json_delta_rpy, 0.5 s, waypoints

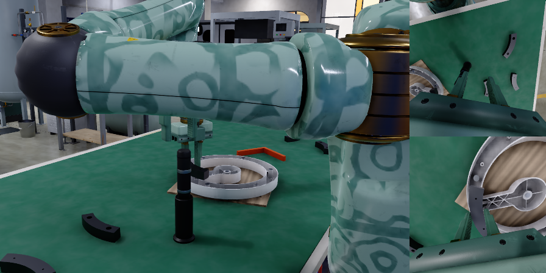R 589 -154 85, 0 0 -100, -41 -91 0, 28. L 412 141 261, 0 0 -100, 42 91 0, 42. Base. Camera 33 648 417, 52 -82 -25, -84 -54 1

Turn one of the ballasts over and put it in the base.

{"right": {"position": {"x": 4.9, "y": 1.0, "z": -5.7}, "rotation": {"roll": 0.0, "pitch": 0.1, "yaw": -0.5}, "grip": 0.00}, "left": {"position": {"x": -0.3, "y": 0.1, "z": 0.1}}}
